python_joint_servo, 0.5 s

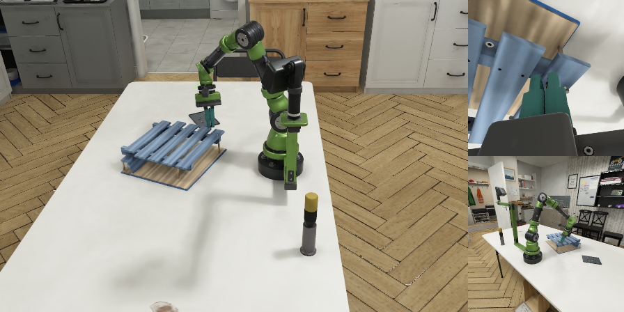R joints -5 17 -43 119 2 78 2, 273 -121 121, -8 30 -95, -97 -26 0, 6. Camera 27 1501 971, 8 -85 -52, -100 -8 -3
arm.servo_j([-0.088, 0.288, -0.744, 2.072, 0.035, 1.367, 0.031])
arm.gripper.move(0.006)

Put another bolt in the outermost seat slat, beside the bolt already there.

arm.servo_j([-0.107, 0.284, -0.736, 2.104, 0.058, 1.328, 0.056])
arm.gripper.move(0.000)
